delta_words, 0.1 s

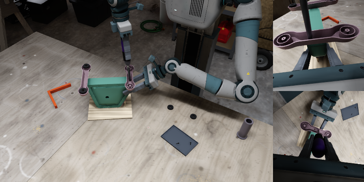R -40 651 894, 11 99 -7, 28 -10 -95, 32. L -50 856 892, -85 52 -6, -7 0 100, 47. Base. Camera 976, 0 70 72, 100 0 0

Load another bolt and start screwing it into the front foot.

R left 1 near 1 tipaway 0 close 9 L near 1 tipaway 0 close 10 B500500500
